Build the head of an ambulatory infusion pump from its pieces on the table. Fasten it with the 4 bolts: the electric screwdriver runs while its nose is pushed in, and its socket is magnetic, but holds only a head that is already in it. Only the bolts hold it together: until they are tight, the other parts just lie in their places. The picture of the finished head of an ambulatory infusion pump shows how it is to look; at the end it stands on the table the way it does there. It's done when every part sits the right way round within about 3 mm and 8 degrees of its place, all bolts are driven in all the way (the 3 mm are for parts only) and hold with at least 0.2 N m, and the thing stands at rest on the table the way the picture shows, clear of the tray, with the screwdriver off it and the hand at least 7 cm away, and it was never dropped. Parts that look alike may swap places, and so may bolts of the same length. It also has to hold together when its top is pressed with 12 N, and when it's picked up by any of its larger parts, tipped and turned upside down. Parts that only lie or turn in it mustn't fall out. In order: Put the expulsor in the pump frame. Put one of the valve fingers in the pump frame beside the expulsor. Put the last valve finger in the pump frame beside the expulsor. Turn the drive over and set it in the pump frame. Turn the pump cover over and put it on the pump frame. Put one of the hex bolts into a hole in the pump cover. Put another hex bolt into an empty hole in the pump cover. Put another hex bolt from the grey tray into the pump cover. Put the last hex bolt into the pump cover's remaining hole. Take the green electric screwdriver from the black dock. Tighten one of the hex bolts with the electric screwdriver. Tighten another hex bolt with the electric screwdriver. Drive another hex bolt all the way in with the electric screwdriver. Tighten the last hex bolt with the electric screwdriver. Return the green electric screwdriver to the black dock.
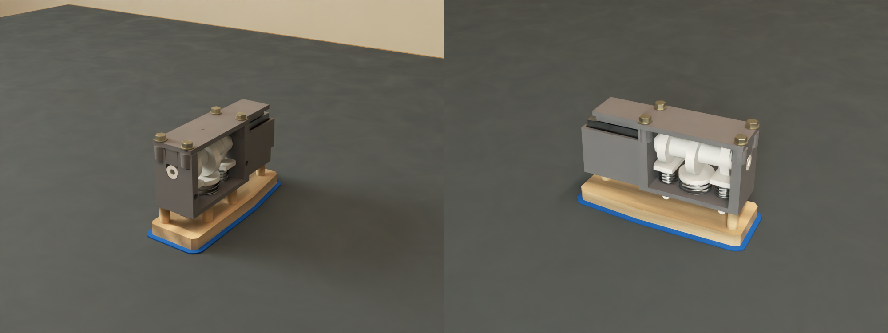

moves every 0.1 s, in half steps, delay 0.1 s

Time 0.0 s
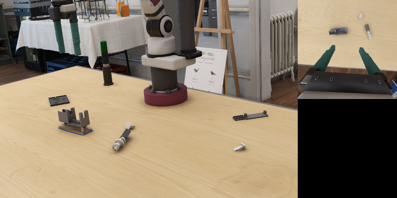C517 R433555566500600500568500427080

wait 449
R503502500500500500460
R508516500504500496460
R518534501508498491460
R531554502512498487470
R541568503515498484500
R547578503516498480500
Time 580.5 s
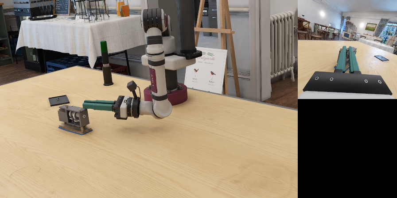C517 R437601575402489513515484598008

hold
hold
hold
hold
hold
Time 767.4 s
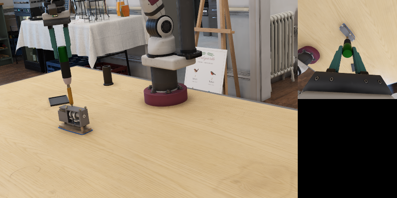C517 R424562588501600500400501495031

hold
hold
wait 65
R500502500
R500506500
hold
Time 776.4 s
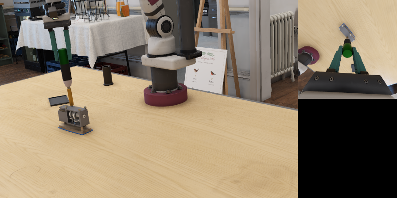C517 R424564588501600500400501495031

hold
R500508500
hold
R500508500
hold
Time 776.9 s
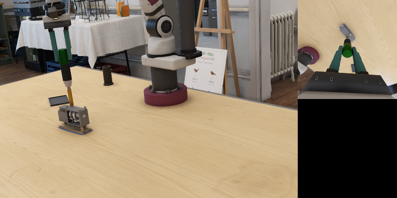C517 R424564588501600500400501495031

R500508500
hold
R500508500
hold
R500508500
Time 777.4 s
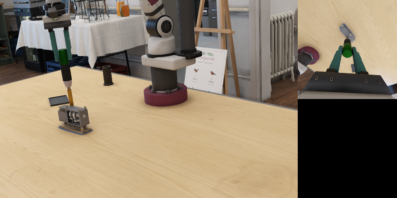C517 R424564588501600500400501495031

hold
R500508500
hold
R500510500
hold
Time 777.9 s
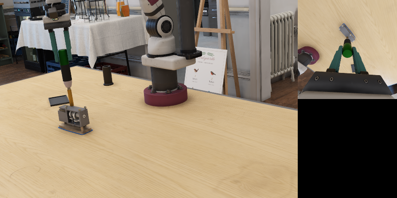C517 R424565588501600500400501495031

hold
hold
hold
hold
hold
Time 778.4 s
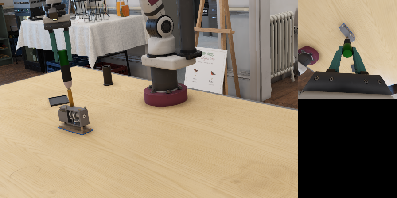C517 R424565588501600500400501495031

R500510500
hold
hold
R500510500
hold
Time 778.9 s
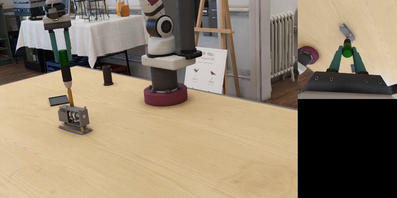C517 R424565588501600500400501494031

hold
hold
R500508500
hold
hold
